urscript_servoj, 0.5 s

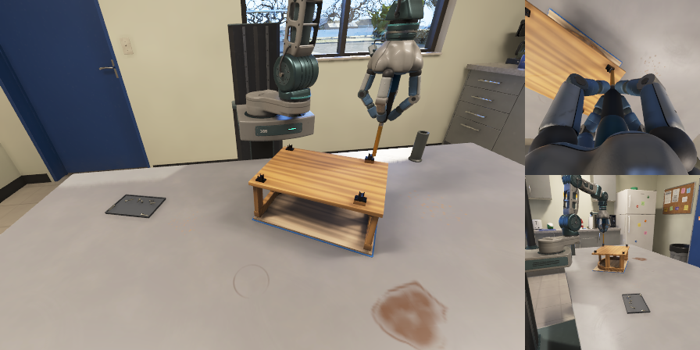R joints -35 7 2 109 0 69 -18, 484 246 272, 0 0 -100, 70 72 0, 19, tips 0 -19 155, 19 0 155, 0 19 155, -19 0 155. Torso joints 590. Base. Camera 1024 -125 448, -86 10 -51, 14 99 -4
servoj([-0.6064, 0.1179, 0.0303, 1.9071, 0.0047, 1.2032, -0.3204])
rq_move(225)
set_thumb([0.000, -0.019, 0.155])
set_index([0.019, 0.000, 0.155])
set_middle([0.000, 0.019, 0.155])
set_ring([-0.019, 0.000, 0.155])
set_torso([0.590])
set_base([0.000, 0.000, 0.0000])

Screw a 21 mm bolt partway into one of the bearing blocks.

servoj([-0.6070, 0.1173, 0.0323, 1.9138, 0.0079, 1.1940, -0.3218])
rq_move(249)
set_thumb([0.000, 0.002, 0.143])
set_index([-0.013, 0.000, 0.133])
set_middle([0.000, -0.014, 0.132])
set_ring([0.014, 0.000, 0.132])
